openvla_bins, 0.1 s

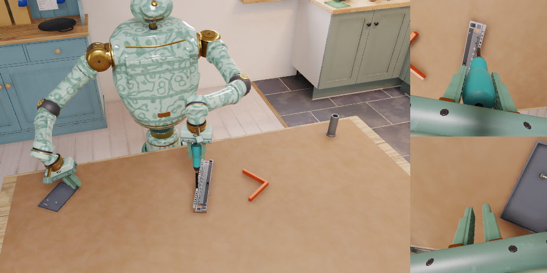R -527 195 1489, 37 69 62, -91 38 13, 14. L -32 68 1365, -1 81 59, -100 -6 7, 37. Base. Camera 1108, -1 -80 -60

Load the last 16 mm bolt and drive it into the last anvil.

115 132 123 118 103 119 33 130 133 131 128 128 128 63 128 128 128
